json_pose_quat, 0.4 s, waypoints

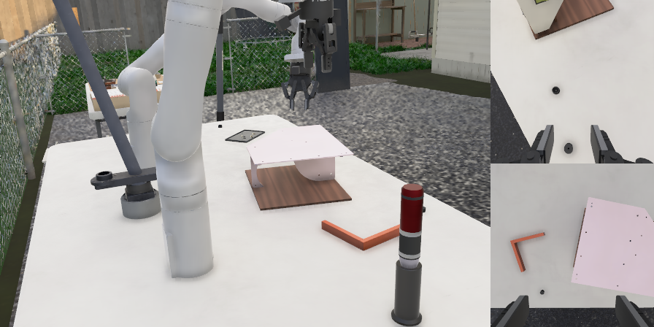R 422 -184 357, 0 0 -100, 0 100 0, 85. L 615 357 145, -23 -37 -90, -82 57 -3, 40. Camera -79 -1207 510, 28 91 -32, 95 -31 -6
{"right": {"position": [0.422, -0.184, 0.357], "rotation": [0.002, 0.000, 1.000, 0.001], "gripper": 0.085}, "left": {"position": [0.615, 0.357, 0.145], "rotation": [0.192, 0.447, -0.866, 0.116], "gripper": 0.040}}

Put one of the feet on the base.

{"right": {"rotation": [0.001, 0.000, 1.000, 0.001]}, "left": {"position": [0.648, 0.384, 0.072], "rotation": [0.220, 0.513, -0.818, 0.139]}}
